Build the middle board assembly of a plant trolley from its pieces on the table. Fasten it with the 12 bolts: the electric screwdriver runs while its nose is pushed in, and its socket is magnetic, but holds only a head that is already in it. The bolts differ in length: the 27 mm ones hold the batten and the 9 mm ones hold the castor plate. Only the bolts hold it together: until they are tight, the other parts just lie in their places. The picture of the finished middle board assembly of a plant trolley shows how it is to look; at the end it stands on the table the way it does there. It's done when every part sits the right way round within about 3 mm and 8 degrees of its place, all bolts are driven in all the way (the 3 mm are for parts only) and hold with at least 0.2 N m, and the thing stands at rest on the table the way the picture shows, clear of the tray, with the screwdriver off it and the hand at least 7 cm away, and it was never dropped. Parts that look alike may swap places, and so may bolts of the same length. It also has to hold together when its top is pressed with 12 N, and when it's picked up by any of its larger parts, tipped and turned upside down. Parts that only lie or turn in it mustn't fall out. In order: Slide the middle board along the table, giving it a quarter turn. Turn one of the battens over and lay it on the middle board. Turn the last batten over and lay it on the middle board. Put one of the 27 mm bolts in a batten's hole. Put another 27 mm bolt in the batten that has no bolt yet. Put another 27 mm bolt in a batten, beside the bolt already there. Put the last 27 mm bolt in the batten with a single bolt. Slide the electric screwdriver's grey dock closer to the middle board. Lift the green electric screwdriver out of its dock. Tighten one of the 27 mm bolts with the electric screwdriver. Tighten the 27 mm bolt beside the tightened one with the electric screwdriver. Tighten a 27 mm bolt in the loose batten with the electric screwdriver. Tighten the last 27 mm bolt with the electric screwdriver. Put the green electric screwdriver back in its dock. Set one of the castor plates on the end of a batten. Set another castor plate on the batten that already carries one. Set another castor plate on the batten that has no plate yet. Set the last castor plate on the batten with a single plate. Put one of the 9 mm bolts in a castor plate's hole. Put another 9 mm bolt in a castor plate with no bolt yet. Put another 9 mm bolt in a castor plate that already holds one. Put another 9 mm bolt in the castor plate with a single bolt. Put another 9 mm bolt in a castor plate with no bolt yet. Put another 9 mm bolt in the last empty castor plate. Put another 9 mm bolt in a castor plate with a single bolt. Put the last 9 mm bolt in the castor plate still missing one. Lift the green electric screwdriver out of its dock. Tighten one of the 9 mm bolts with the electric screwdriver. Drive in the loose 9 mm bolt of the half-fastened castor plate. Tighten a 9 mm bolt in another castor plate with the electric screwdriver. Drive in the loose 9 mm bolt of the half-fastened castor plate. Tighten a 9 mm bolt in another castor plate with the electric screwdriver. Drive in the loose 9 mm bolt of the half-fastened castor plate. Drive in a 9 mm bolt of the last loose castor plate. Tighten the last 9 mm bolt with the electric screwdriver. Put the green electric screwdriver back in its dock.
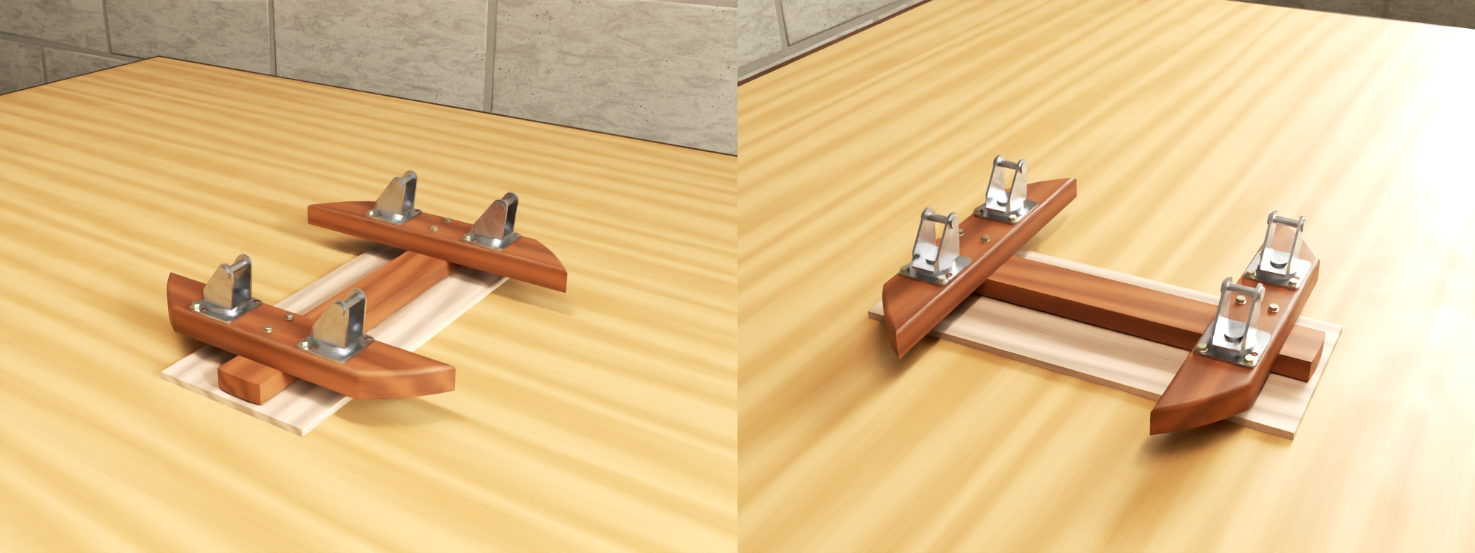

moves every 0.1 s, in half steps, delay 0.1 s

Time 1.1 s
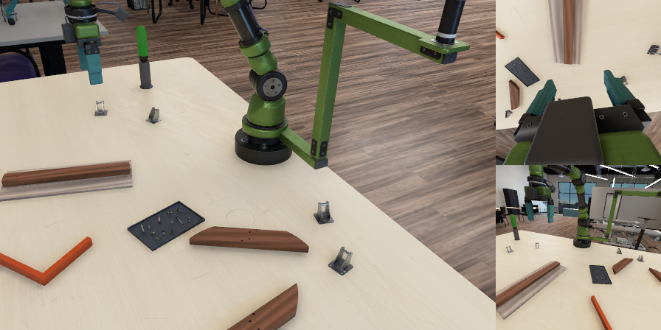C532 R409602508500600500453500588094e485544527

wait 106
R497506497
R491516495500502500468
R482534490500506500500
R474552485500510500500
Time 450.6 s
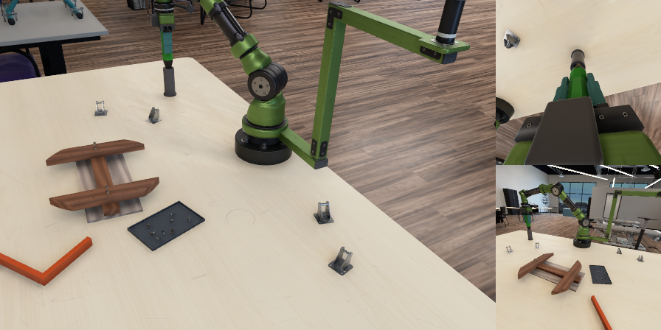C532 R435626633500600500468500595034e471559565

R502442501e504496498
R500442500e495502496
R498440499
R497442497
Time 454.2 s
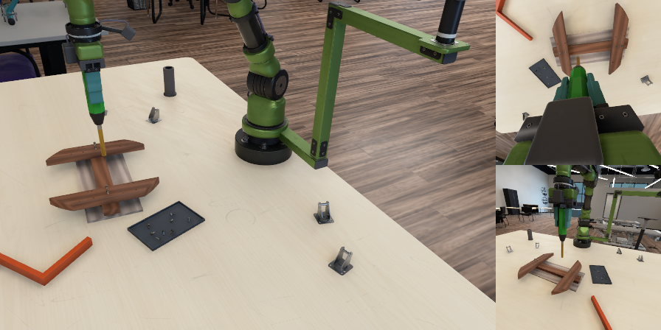C532 R419604476499600500454499589034e492546507

R516520442
R512526462
R507530477
R502530491
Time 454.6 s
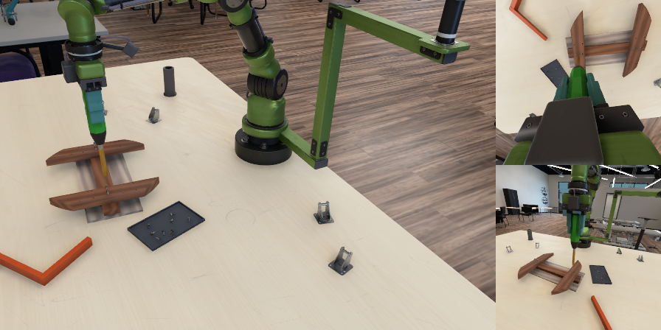C532 R423609463499600500454500589034e491549501

R501524498
R500516500
R500510500
hold
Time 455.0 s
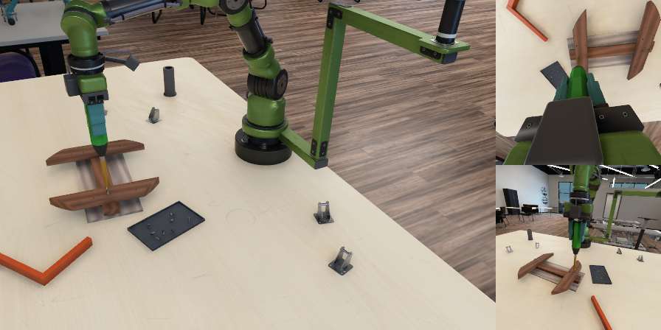C532 R423615462499600500454500589034e491550500

hold
hold
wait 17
R500502503
R499504504
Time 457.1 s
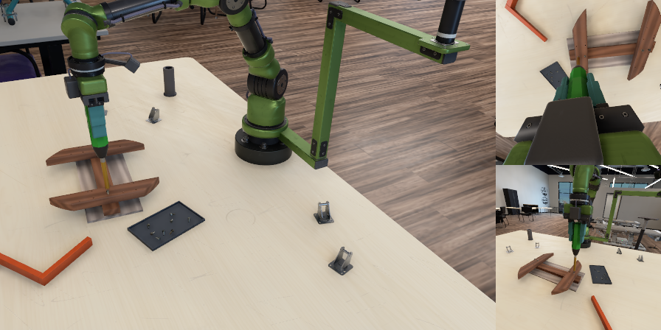C532 R423616462499600500454500589034e491550500

R498506506
R497508503498500499500
R499508502
R499504502
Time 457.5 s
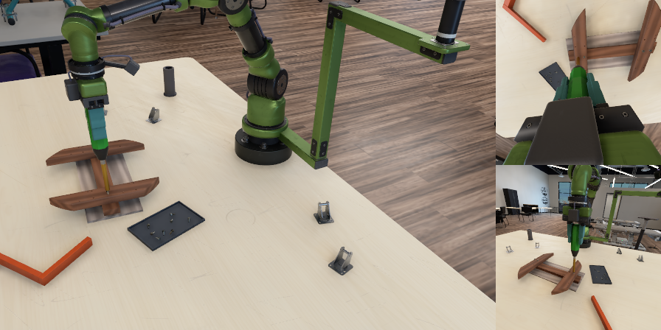C532 R423618463500600499454501589034e491550500

R499504502
R500506500
hold
R502506501
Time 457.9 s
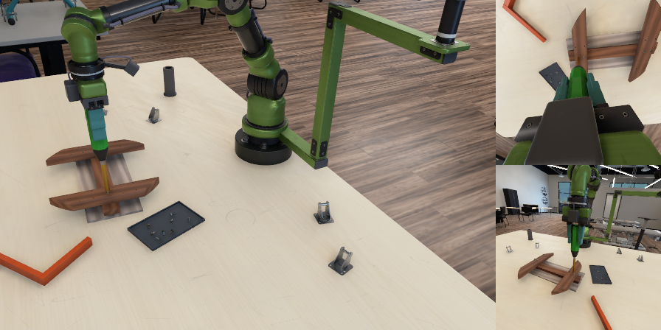C532 R423618463500600499454501589034e491550500

R502506501
hold
R502506501
hold
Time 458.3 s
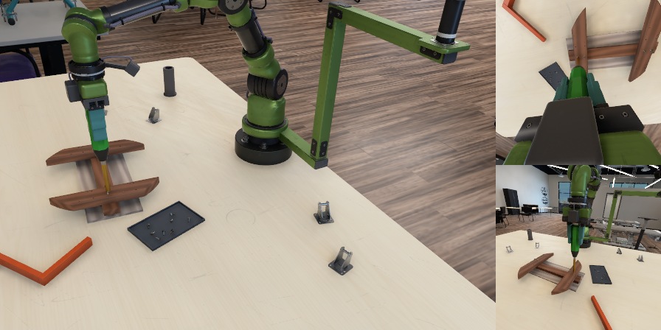C532 R423618463500600499454501589034e491550500

hold
hold
R502508501
R501510498
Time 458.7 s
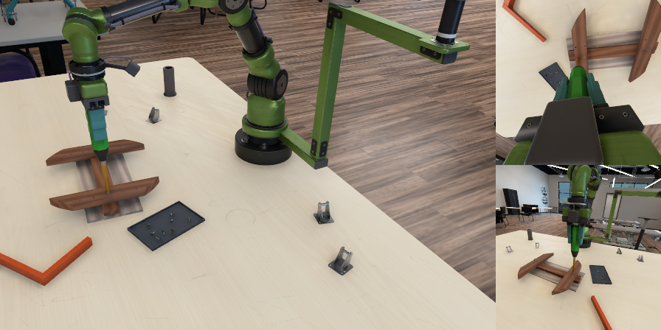C532 R423618463500600498454501589034e491549501

R501510498
R501512498
hold
hold
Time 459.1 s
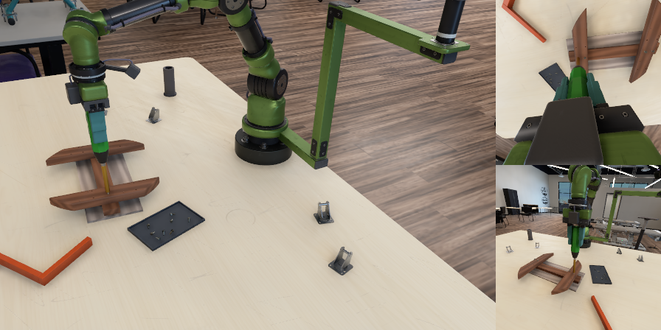C532 R423619463499600499454501589034e491550500

R502510501
hold
hold
hold
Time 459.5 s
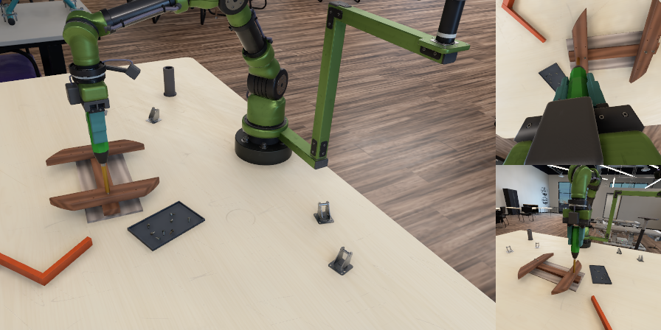C532 R423619463499600498454501589034e491550500

hold
hold
hold
hold
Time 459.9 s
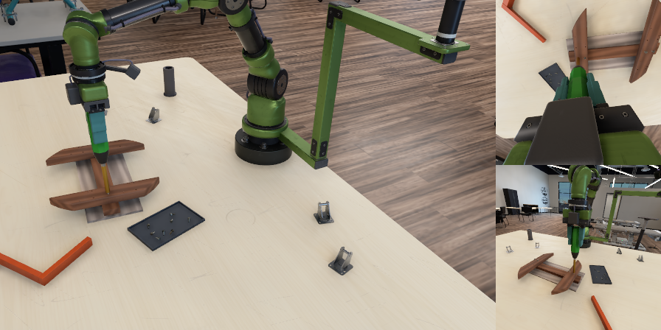C532 R423619463499600498454501589034e491550500

hold
hold
hold
R502508501
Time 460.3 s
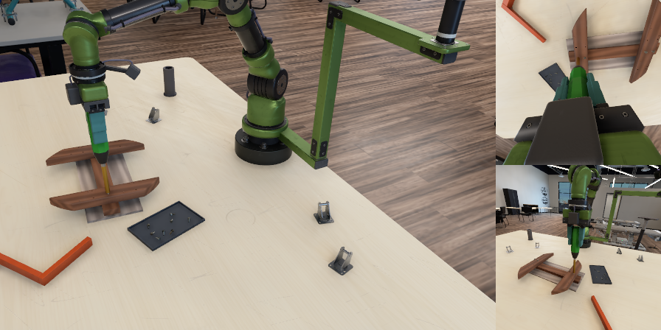C532 R423619463499600498454501589034e491550500

hold
R502510501
hold
hold
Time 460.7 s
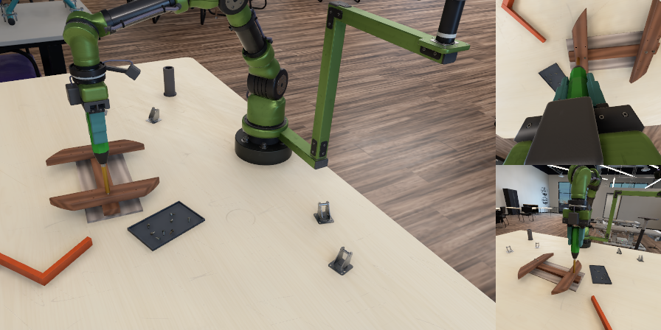C532 R423620463499600498454501589034e491550500

hold
hold
hold
hold
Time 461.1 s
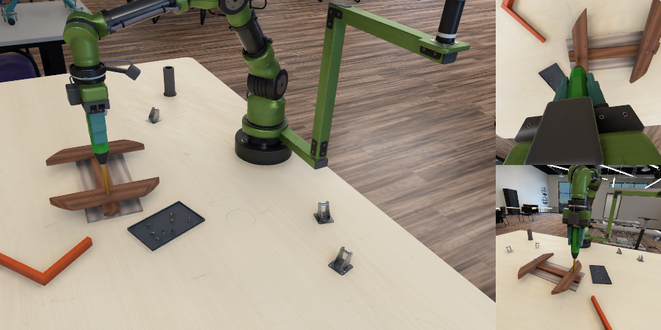C532 R423620463499600498454501589034e491550500

R503508500
hold
hold
hold
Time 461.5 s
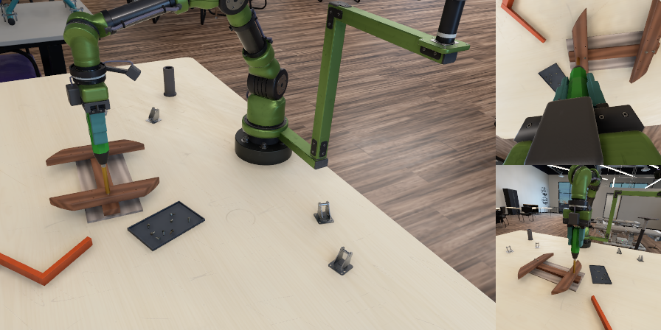C532 R423620463499600499454501589034e491550500

R502508501
hold
hold
hold
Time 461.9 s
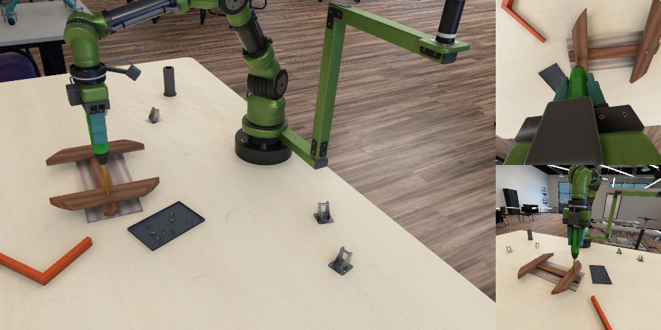C532 R423620463499600498454501589034e491550500

R502510501
hold
hold
hold
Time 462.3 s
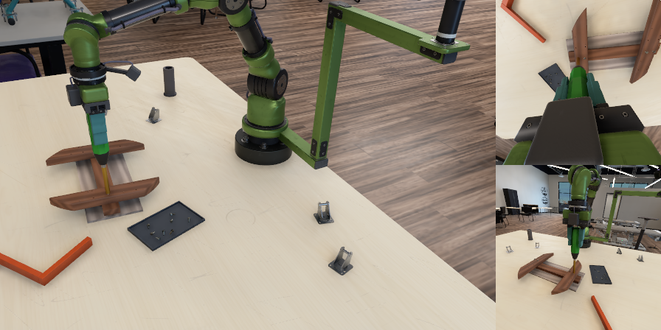C532 R423620463499600498454501589034e491550500

hold
hold
hold
hold
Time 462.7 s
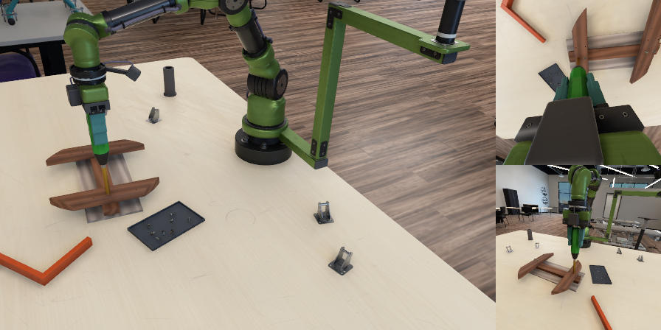C532 R423620463499600498454501589034e491550500

hold
R500508500
hold
hold
